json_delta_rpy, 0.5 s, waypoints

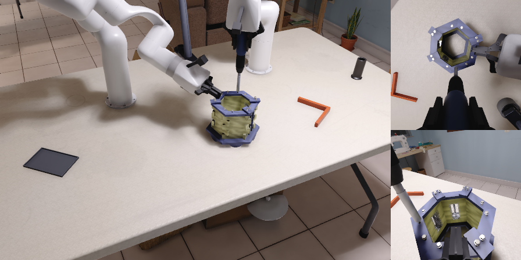R 378 -68 916, 73 58 -36, 58 -80 -11, 0. L 387 19 1087, 0 1 -100, -68 -73 0, 34. Camera 1307 -566 1572, -72 33 -62, 42 91 0

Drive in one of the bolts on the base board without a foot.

{"right": {"position": {"x": -2.2, "y": -1.5, "z": -7.7}, "rotation": {"roll": -0.5, "pitch": 1.1, "yaw": 0.0}}, "left": {"position": {"x": 0.0, "y": 0.1, "z": -0.4}, "grip": 0.00}}
